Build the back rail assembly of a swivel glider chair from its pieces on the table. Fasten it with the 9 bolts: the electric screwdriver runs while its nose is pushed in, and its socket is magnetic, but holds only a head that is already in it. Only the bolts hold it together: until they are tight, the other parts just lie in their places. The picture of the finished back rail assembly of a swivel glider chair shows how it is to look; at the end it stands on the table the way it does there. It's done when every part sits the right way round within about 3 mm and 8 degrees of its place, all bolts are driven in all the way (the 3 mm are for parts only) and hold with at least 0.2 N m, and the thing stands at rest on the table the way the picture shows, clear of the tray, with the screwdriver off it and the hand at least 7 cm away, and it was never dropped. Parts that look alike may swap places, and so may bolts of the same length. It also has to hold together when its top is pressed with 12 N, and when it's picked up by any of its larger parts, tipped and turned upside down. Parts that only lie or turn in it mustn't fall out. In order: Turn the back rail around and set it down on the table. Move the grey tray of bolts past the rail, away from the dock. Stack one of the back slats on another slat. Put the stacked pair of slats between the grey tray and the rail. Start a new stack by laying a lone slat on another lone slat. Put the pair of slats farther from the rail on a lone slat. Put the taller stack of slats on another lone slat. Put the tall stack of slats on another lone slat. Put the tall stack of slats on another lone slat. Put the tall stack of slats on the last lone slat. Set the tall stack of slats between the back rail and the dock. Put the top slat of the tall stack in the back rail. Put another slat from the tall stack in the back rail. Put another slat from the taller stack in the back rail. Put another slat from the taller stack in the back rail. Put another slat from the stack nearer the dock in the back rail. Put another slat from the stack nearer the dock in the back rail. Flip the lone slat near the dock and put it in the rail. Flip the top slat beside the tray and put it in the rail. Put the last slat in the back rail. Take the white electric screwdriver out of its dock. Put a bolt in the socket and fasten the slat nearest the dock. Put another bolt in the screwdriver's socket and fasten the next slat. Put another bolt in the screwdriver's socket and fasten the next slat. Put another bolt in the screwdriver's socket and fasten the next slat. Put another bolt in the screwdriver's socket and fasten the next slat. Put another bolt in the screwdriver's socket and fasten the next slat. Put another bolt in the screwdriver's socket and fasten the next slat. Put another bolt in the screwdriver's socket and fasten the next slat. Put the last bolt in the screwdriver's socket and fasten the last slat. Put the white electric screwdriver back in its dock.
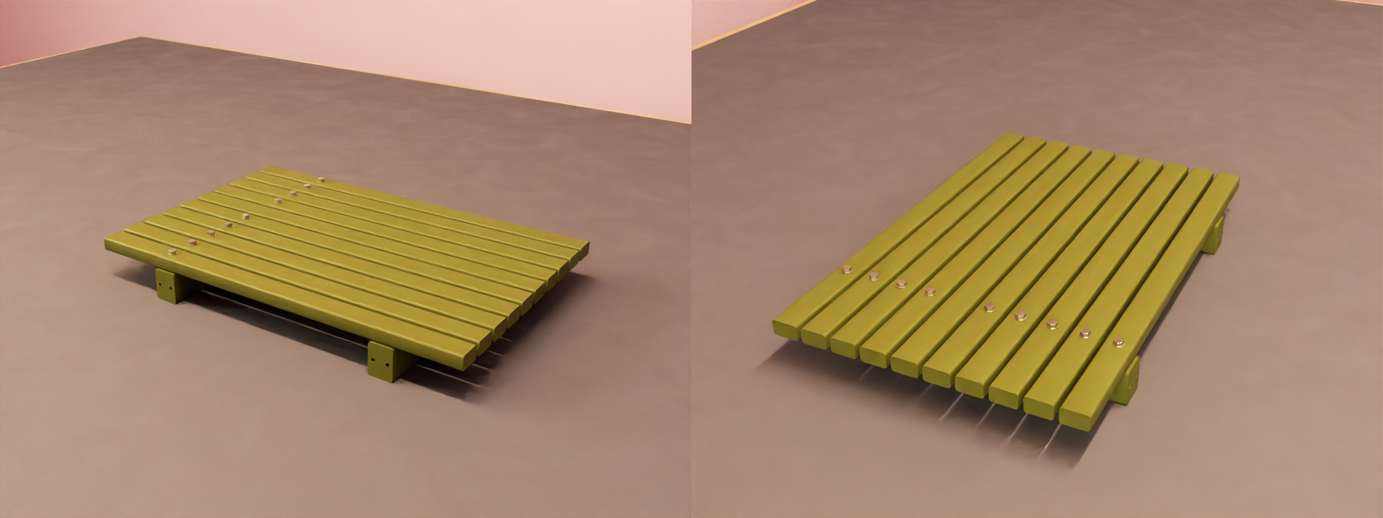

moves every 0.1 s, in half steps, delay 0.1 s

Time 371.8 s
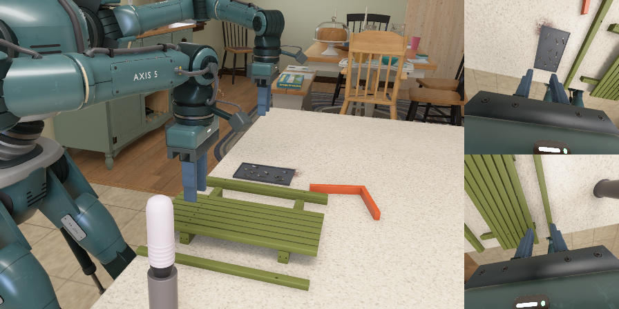C521 R491578410501600502470502404033e437523357 L524570512500600502471501404034e481507572

R524556479
R533578473500500502497
R533588473500500500507e509534513
R530588476
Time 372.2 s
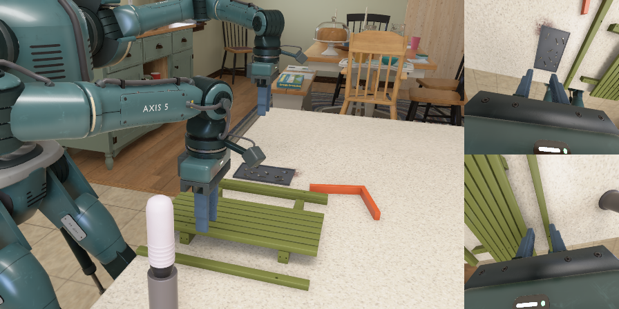C521 R496593405499600502470502405030e438529358 L524570512500600502471502404034e481507572

R521574484
R510558490
R504534497
R500516500
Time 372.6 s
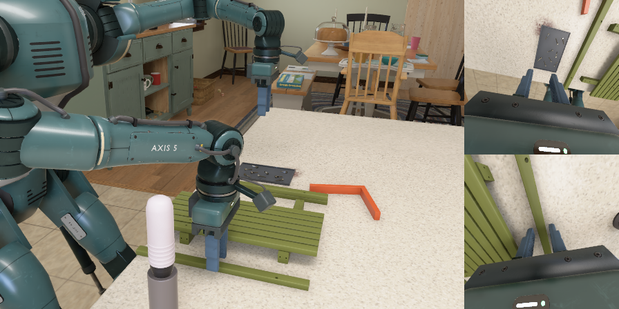C521 R500607402500600502470502405030e440536360 L524570512500600502471502404034e482506572

R500508500500500500500
R500504500
hold
R500500500500500500470
